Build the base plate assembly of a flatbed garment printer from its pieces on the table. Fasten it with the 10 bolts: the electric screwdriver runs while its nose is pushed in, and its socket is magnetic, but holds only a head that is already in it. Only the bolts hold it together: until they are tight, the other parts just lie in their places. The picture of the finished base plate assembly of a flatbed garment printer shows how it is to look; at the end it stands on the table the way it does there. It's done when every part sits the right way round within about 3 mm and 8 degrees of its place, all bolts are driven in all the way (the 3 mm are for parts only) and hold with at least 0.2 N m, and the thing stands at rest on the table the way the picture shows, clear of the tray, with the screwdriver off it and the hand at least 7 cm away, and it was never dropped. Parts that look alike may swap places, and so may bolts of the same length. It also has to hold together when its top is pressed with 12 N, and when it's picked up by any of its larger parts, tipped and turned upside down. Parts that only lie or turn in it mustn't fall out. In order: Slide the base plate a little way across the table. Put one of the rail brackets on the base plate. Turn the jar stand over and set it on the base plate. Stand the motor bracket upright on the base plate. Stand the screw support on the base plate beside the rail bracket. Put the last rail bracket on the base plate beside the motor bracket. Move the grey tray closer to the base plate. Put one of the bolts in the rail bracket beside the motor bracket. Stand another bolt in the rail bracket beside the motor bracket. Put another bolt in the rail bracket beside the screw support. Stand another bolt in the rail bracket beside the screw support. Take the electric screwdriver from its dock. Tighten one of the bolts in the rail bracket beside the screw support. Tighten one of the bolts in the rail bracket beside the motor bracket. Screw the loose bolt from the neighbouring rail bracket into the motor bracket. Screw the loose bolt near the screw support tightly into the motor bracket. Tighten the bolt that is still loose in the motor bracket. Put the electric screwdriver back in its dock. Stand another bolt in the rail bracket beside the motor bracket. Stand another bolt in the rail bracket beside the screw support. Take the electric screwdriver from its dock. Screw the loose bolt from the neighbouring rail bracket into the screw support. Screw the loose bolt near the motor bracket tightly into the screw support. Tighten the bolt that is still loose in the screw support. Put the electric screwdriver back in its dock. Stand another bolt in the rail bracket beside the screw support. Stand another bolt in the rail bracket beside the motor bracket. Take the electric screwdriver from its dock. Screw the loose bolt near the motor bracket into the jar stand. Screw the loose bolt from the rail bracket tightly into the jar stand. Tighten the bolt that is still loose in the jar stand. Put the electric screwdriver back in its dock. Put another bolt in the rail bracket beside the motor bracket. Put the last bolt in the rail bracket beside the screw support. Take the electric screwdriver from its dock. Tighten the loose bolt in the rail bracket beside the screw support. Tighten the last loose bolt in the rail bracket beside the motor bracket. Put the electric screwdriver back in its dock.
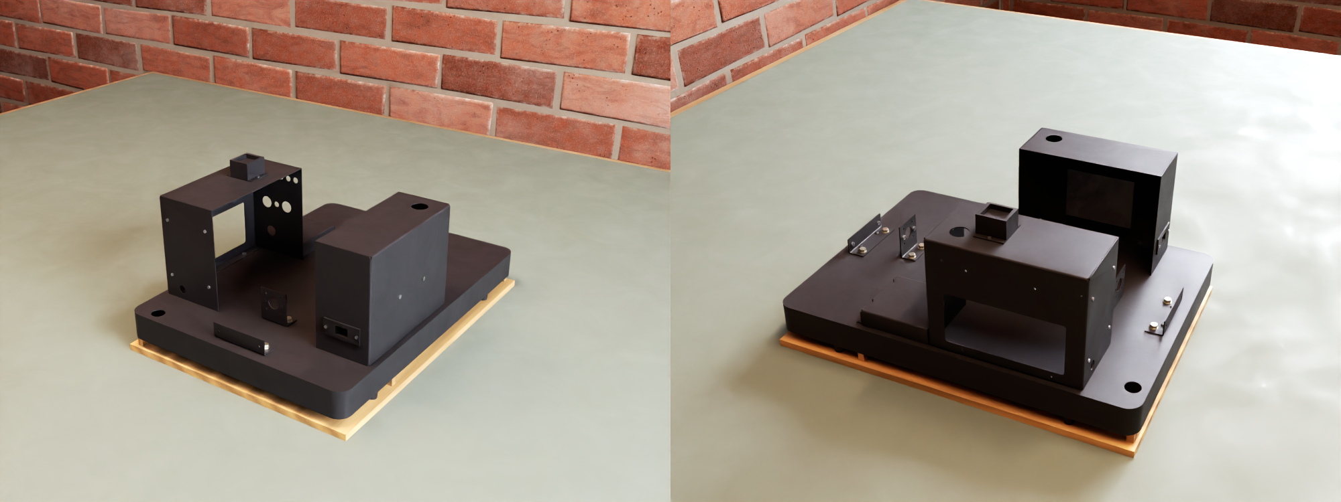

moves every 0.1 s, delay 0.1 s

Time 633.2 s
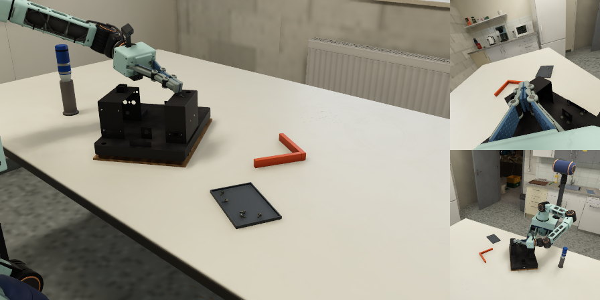C525 R473587532574527438435500424000e349535540

hold
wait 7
R500502499
R501504499
R501505498
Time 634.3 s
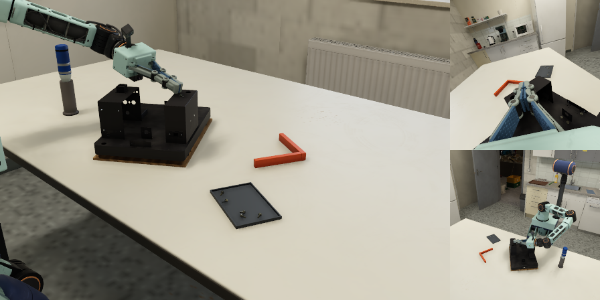C525 R473588532574527438435500424000e349536540

R502505498
R502503497
R502501498
R502500498
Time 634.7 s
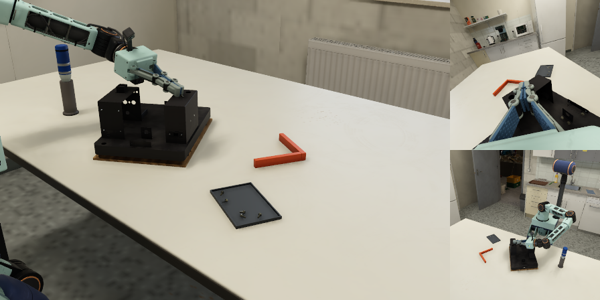C525 R474589531574527438435500424000e349536540

hold
hold
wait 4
R500499500
R499498501
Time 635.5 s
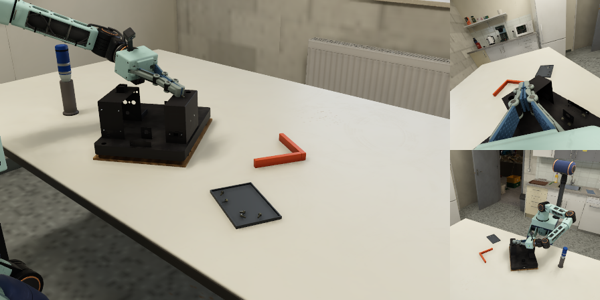C525 R474589531574527438435500424000e349536540

R498498501
R499499501500500500514
R500500500500500500513
hold
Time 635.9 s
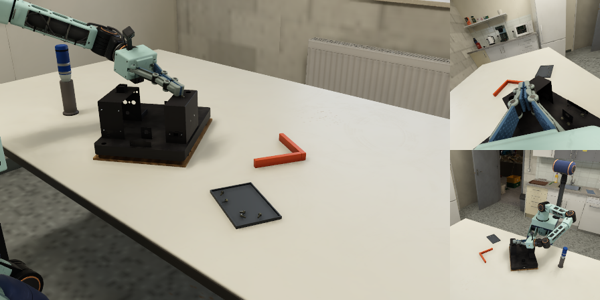C525 R474589531574527438435500424013e349536540

hold
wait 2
R501500499
R502500498
R503499498
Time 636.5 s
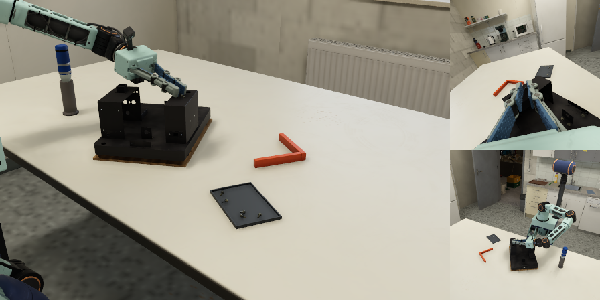C525 R474589531574527438435500424013e349536540

R503499498
hold
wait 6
R500500501
hold
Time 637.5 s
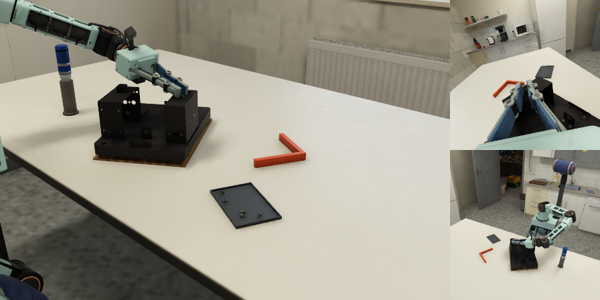C525 R475589530574527438435500424013e350536540

hold
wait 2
R500501500
R500503500
R500503500
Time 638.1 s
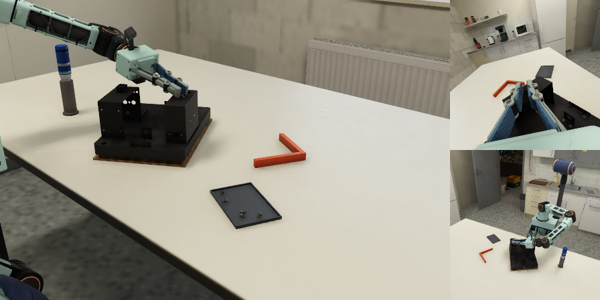C525 R475589530574527438435500424013e350536540

hold
hold
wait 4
R500501500e497505499
hold
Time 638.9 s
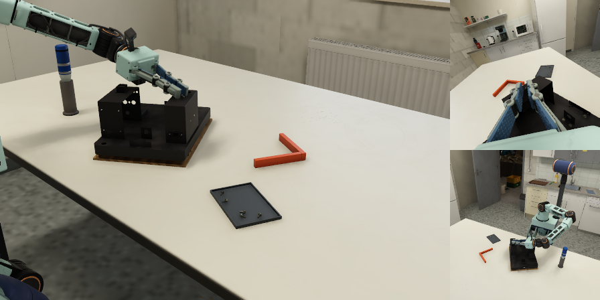C525 R475590530574527438436500424013e349537540

hold
hold
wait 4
R500501500500500500493
R500501500500500500493
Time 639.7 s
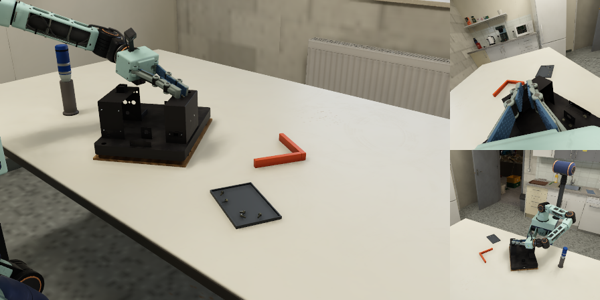C525 R475590530574526438436500424010e349538540

R500501500500500500490
R499498501
R500501500
hold
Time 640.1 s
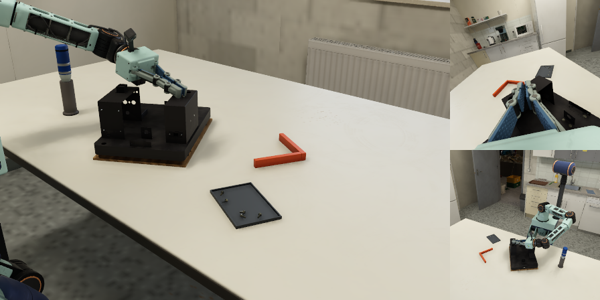C525 R475589531574526438436500424005e349538540

hold
hold
hold
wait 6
R500500500501500501500
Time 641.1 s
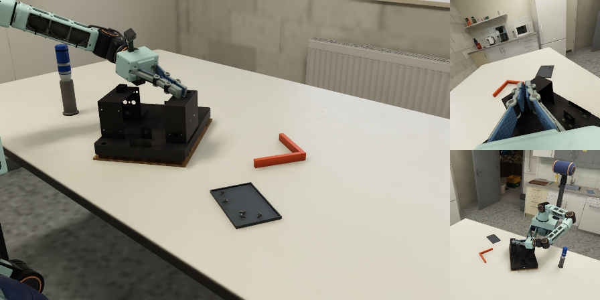C525 R475590530574526438436500424005e349538540

R500498500
R500496500503500503500
R500493500506500507500
R501492498510500511500
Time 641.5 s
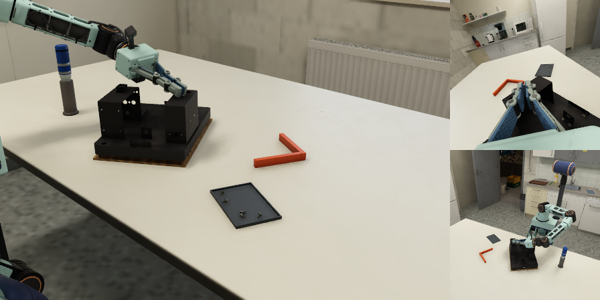C525 R475588530571536440436500423005e350532539

R503492497513500515500
R503493497515500518500
R503494498516499519500
R502495498515495518500
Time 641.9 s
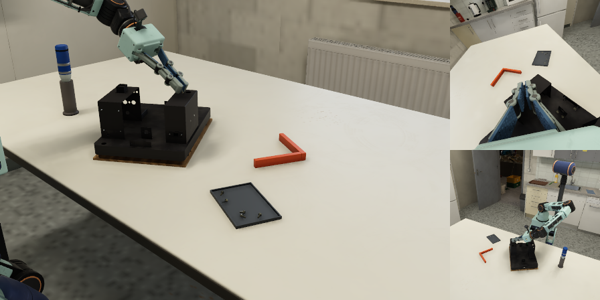C525 R476585529559565452437501423005e360506533

R500496497513491517500
R497497496510484515500
R495498496508477513500
R494499496506471512500
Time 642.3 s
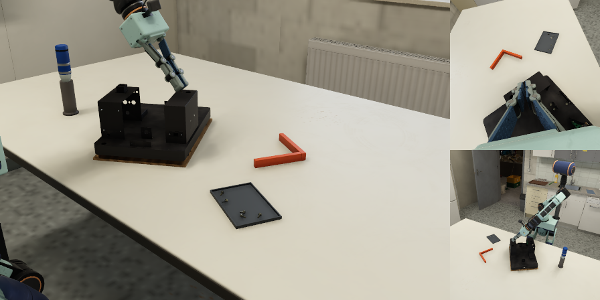C525 R475584528553581475456500410005e368483516

R493500496504469511500
R493500497502468511500
R493500497501468511500
R493500498499467512500
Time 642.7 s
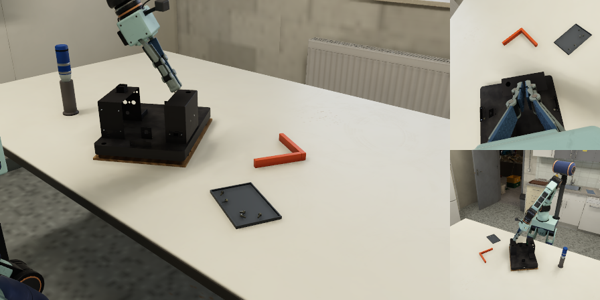C525 R472584526544590501503500400005e380467492

R493499499498467511500
R493499500497467511500
R493500499496467511500
R492501499494466510500
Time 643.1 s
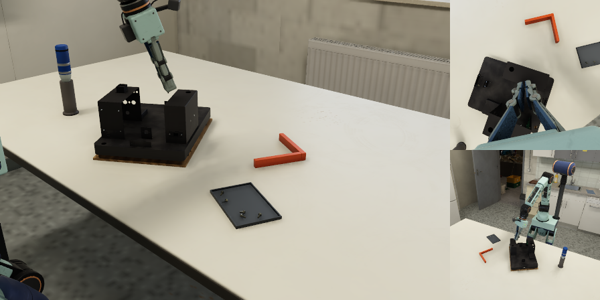C525 R469584526525596514551500414005e391464479

R492501500493467509500
R491501500492467508500
R491501501491466507500
R491504500492470505500
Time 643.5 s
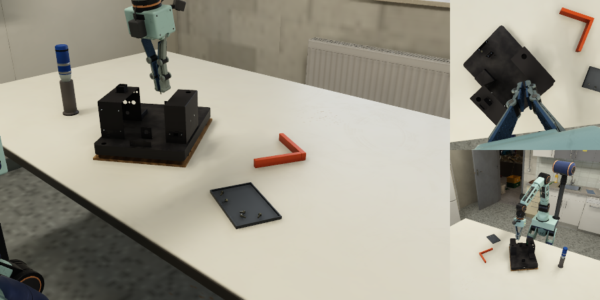C525 R465584526507599510586500449005e398466480

R492509500492473504500
R494516500493479503500
R496523500495486501500
R497528500498492500500
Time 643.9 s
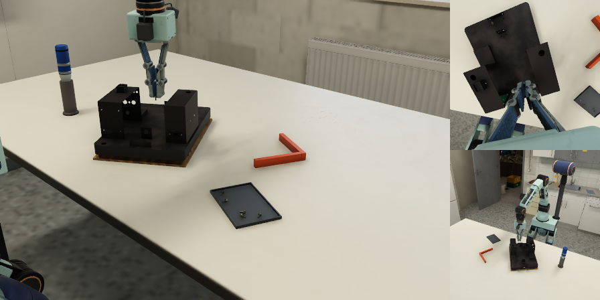C525 R462592526500600500598500481005e403469485

R499528500499497500500
R500523500
R500516500
R500508500
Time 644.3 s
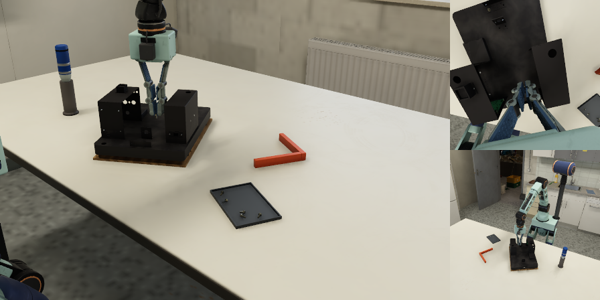C525 R462600526500600500598500482005e407473489

R500503500
hold
hold
hold
hold
